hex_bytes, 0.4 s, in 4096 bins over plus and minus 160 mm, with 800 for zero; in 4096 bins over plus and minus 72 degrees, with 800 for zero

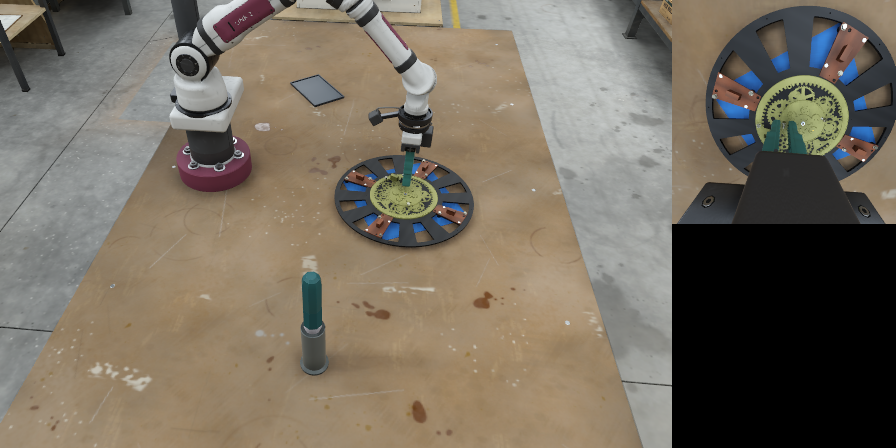R 161 764 951, -1 100 0, -20 0 -98, 11. Camera 1563, 0 69 72, 100 0 0

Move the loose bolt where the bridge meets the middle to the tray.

7FE80084B800800800DD7
